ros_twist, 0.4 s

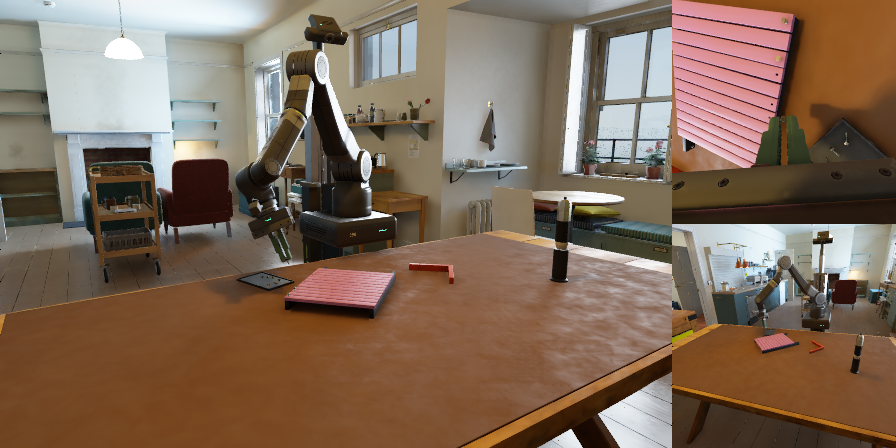R 371 -418 102, 32 24 -92, -47 -80 -38, 6. Base. Camera 1463 -921 415, -84 51 -19, 52 85 -1

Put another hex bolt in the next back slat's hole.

twist: {linear: {x: 0.077, y: 0.009, z: -0.005}, angular: {x: -0.47, y: -0.03, z: 1.19}}
gripper: {position: 0.000}
cmd_vel: {linear: {x: 0.000, y: 0.000}, angular: {z: 0.000}}
